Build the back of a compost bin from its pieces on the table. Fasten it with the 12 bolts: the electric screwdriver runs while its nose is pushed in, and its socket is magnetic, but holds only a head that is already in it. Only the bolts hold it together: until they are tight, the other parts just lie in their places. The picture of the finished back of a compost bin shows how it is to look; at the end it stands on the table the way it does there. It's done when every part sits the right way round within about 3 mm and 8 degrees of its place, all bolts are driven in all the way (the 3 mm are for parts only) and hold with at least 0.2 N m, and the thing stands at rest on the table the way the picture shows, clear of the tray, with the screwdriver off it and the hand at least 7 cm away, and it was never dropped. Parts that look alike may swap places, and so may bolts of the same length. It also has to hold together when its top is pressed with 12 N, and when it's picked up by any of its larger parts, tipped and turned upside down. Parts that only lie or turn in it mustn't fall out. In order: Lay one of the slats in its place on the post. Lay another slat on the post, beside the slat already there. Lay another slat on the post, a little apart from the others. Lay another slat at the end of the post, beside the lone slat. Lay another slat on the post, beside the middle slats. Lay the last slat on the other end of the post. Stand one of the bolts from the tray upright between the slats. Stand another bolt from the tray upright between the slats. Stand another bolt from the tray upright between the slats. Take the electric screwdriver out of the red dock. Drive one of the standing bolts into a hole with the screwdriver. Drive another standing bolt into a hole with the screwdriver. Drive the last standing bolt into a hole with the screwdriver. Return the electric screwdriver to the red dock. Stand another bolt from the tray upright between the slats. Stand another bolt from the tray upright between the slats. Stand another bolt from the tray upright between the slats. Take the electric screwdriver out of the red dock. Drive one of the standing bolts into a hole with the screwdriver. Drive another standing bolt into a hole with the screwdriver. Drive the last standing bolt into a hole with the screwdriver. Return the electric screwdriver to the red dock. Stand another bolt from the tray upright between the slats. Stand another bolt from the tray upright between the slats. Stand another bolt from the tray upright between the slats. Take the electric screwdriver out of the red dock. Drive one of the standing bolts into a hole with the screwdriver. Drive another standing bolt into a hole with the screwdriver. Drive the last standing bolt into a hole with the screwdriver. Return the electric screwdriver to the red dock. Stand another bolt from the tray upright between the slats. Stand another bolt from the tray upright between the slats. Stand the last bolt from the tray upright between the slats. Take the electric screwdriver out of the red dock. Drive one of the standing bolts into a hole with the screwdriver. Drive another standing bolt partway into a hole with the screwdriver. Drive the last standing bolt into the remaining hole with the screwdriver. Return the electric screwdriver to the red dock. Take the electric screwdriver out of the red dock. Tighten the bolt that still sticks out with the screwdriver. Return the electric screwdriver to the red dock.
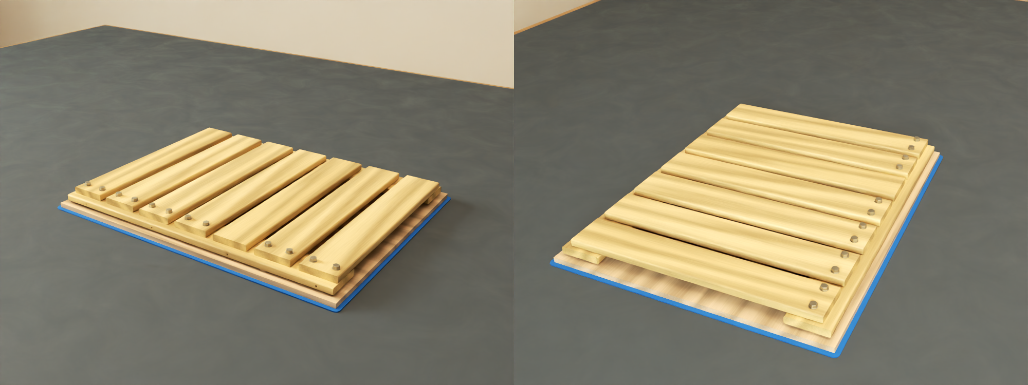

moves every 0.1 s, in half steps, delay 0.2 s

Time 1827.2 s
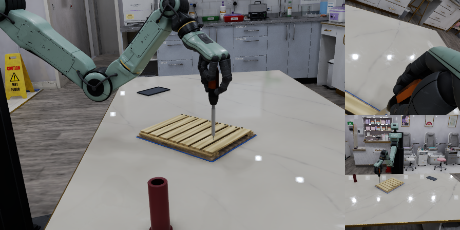C519 R526562496501600503572501431019t520537648i531573649m508577649r487551567e437562524

hold
hold
hold
hold
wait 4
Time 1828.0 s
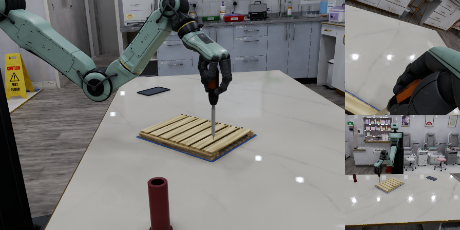C519 R526562496501600503572501431019t520537648i531573649m508577649r487551567e437562524

hold
R504498505
R519498518
R535498533
R552498546
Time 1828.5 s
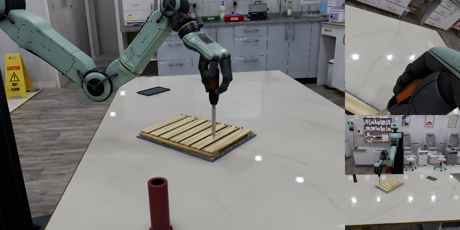C519 R527562498500600503572502431019t520537648i531573649m508577649r487551567e438561525

R564498552500500497500
R570498552
R570500555
R567498555
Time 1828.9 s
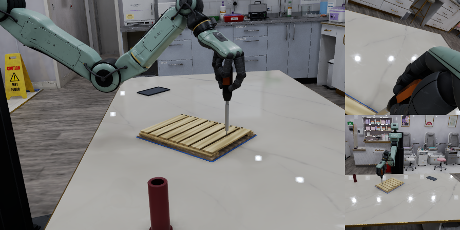C519 R541562508501600503572502431019t520537648i531573649m508577649r487551567e445554531

R560494552500500497500
R546496540
R529498525
R514498512
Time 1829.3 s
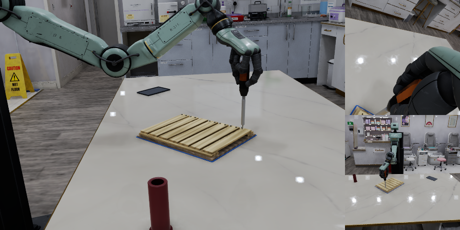C519 R554563519501600503572502431019t520537648i531573649m508577649r487551567e451544537

hold
R499498498500500497500
hold
hold
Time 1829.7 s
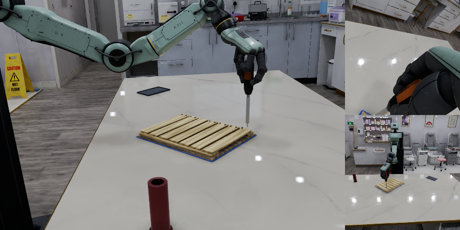C519 R556563521502600503572501431019t520537648i531573649m508577649r487551567e452542538

hold
hold
hold
hold
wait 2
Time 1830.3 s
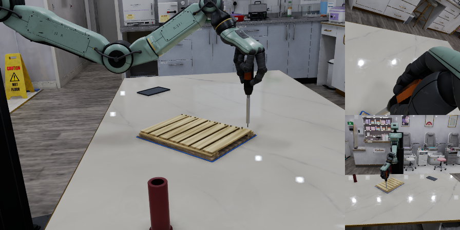C519 R556563521502600503572501431019t520537648i531573649m508577649r487551567e452543537

hold
hold
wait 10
R501500504
R502504509
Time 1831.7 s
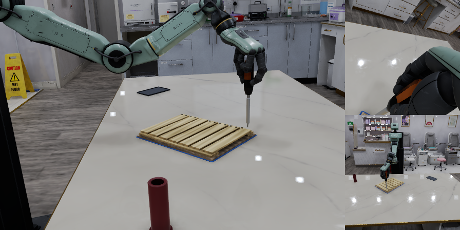C519 R556563521502600503572501431019t520537648i531573649m508577649r487551567e452543537

R503506510
R502506506
R501506502
R499504498
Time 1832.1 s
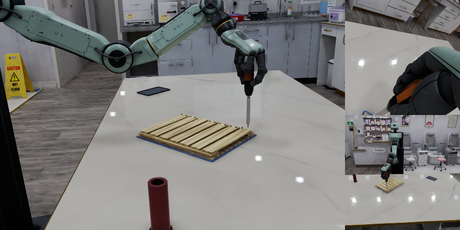C519 R557564522502600503572501431019t520537648i531573649m508577649r487551567e452543538

R497502500
R498500501
hold
hold
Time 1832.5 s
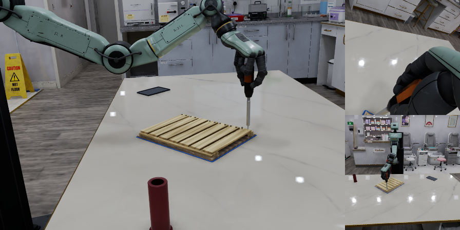C519 R557565522502600503572501431019t520537648i531573649m508577649r487551567e451544538

R500498500
hold
R498498501
hold
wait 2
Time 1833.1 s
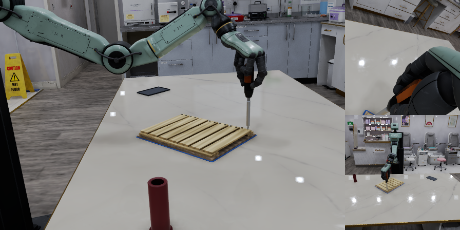C519 R557565522502600503572501431019t520537648i531573649m508577649r487551567e451544538

hold
hold
hold
hold
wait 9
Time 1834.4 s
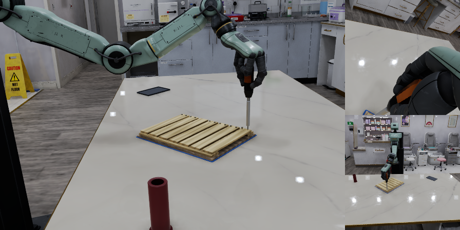C519 R557565522502600503572501431019t520537648i531573649m508577649r487551567e451544538

hold
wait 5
R499500498
hold
R499500498
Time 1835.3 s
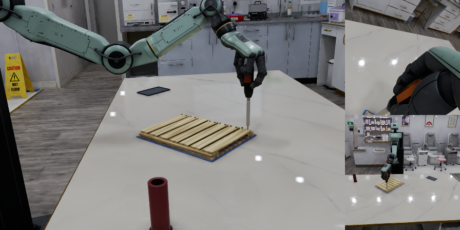C519 R557566522502600503572501431019t520537648i531573649m508577649r487551567e451544538

R499500498
R500500500
hold
R498498501
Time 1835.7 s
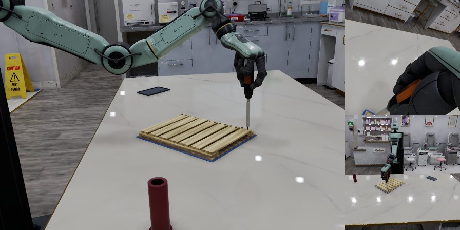C519 R556566522502600503572501431019t520537648i531573649m508577649r487551567e451544538

hold
R497500500
hold
R499498498
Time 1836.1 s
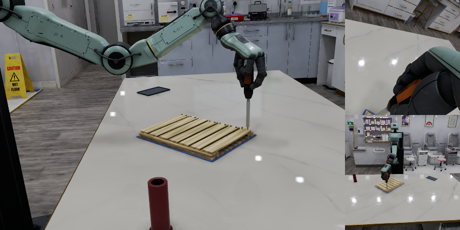C519 R556566522502600503572501431019t520537648i531573649m508577649r487551567e451544538

R500498497
hold
R503498500
hold
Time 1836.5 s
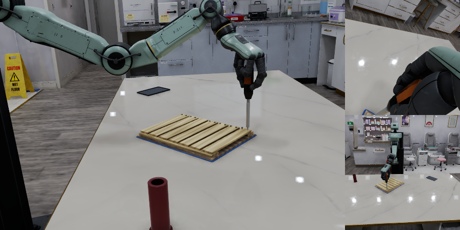C519 R556567522502600503572501431019t520537648i531573649m508577649r487551567e451544538

R500498503
hold
R497500502
R496500501
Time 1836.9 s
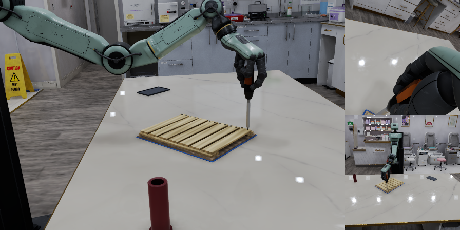C519 R557567522502600503572501431019t520537648i531573649m508577649r487551567e451544538

R496498498
R499498496
hold
R502498499
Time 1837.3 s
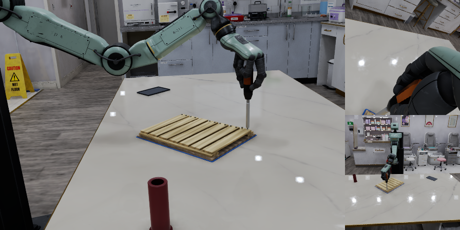C519 R556567522502600503572501431019t520537648i531573649m508577649r487551567e451545538

R503498500
R501498502
R500498503
R500498503
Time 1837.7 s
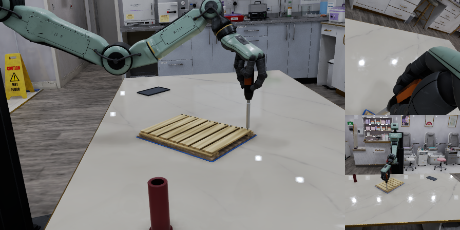C519 R557567522502600503572501431019t520537648i531573649m508577649r487551567e451544538

R497500502
hold
R499498498
R500498497
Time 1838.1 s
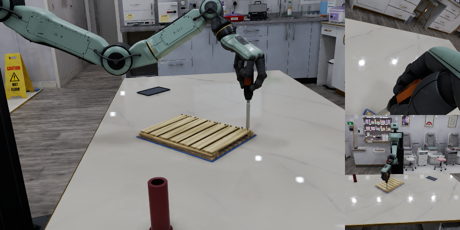C519 R556568522502600503572501431019t520537648i531573649m508577649r487551567e451545538

hold
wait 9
Rt505538483
hold
hold
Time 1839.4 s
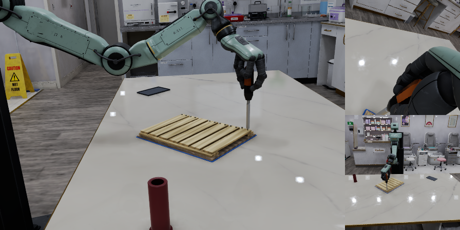C519 R556568522502600503572501431019t520537648i531573649m508577649r487551567e451545538

hold
hold
hold
hold
Rt504538483
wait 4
R500500500
R500504500
R498508501
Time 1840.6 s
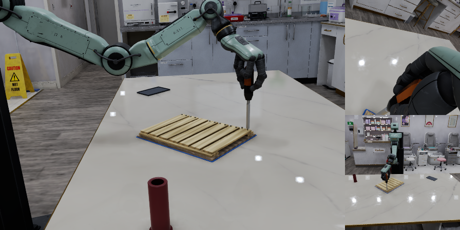C519 R556568522502600503572501431019t520537648i531573649m508577649r487551567e451545538

R498508501m499482493
R500510500
R500512500
hold
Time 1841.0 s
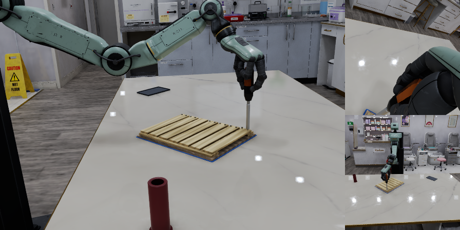C519 R556568522503600503572500431019t520538648i531573649m508577649r487551567e451545538

hold
R497510500
hold
R500512500
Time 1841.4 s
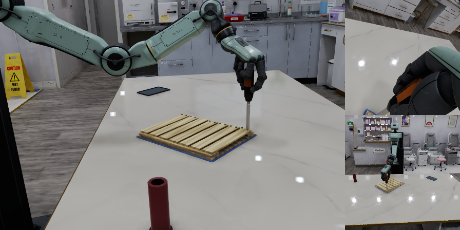C519 R557569522503600503572500431019t520538648i531573649m508578649r487551567e450545538

hold
hold
hold
R498512501
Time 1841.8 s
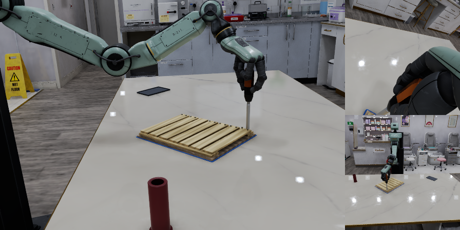C519 R557569522503600503572500431019t520538648i531573649m508578649r487551567e450545538

hold
hold
hold
R500512500
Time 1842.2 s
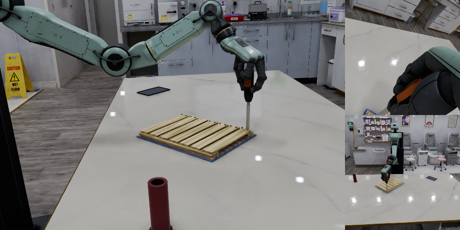C519 R556569522503600503572500431019t520538648i531573649m508578649r487551567e450546538

hold
hold
hold
hold
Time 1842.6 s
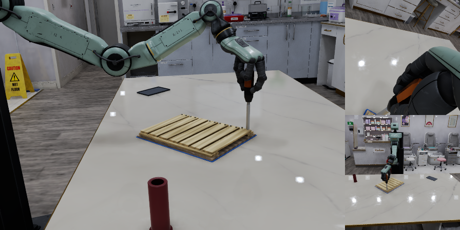C519 R557569522503600503572500431019t520538648i531573649m508578649r487551567e450546538

R497512500
hold
R500512500
hold
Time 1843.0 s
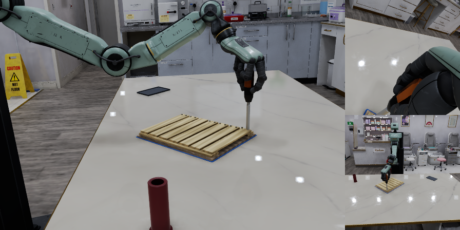C519 R556569522503600503572500431019t520538648i531573649m508578649r487551567e450546538

hold
hold
R498512501
hold
